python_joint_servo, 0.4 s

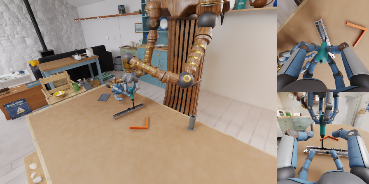R joints 48 7 -20 76 89 -113 37, 536 -215 139, 9 100 1, 70 -6 -71, 89, tips 0 -54 179, 55 0 179, 0 55 179, -55 0 179. L joints 14 42 -68 103 49 -110 -8, 546 -99 208, -7 -9 -99, -19 98 -7, 29, tips 0 23 177, 24 0 179, 1 -25 179, -25 -1 176. Torso joints 454. Base. Camera 1161 658 737, -59 -65 -49, -71 70 -7
right.servo_j([0.834, 0.121, -0.347, 1.332, 1.562, -1.974, 0.651])
right.gripper.move(0.089)
right.move_thumb(0.000, -0.054, 0.179)
right.move_index(0.055, 0.000, 0.179)
right.move_middle(0.000, 0.055, 0.179)
right.move_ring(-0.055, 0.000, 0.179)
left.servo_j([0.247, 0.741, -1.195, 1.789, 0.860, -1.928, -0.147])
left.gripper.move(0.029)
left.move_thumb(0.000, 0.023, 0.177)
left.move_index(0.024, 0.000, 0.179)
left.move_middle(0.001, -0.025, 0.179)
left.move_ring(-0.025, -0.001, 0.176)
torso.move(0.454)
base.move(0.000, 0.000, 0.000)

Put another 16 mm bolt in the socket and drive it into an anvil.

right.servo_j([0.834, 0.122, -0.347, 1.332, 1.562, -1.974, 0.653])
right.move_index(0.054, 0.000, 0.179)
right.move_middle(0.000, 0.054, 0.179)
left.servo_j([0.249, 0.738, -1.197, 1.788, 0.857, -1.922, -0.150])
left.gripper.move(0.013)
left.move_thumb(0.000, -0.005, 0.158)
left.move_index(-0.017, 0.000, 0.150)
left.move_middle(0.000, 0.019, 0.147)
left.move_ring(0.018, 0.000, 0.142)
